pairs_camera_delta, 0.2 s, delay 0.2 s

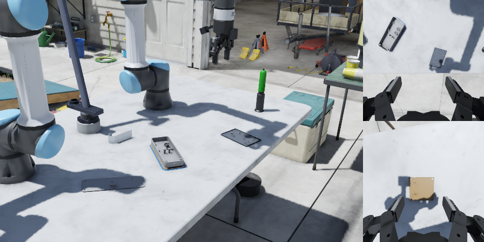R -623 294 1053, -3 92 39, -74 -29 61, 76. L 151 -237 1562, -3 92 40, 56 -32 76, 85. Camera 758, 2 -92 -40

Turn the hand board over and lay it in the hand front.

R: position x=+7 y=+28 z=+13 rotation rx=+0.1 ry=+0.2 rz=-0.5
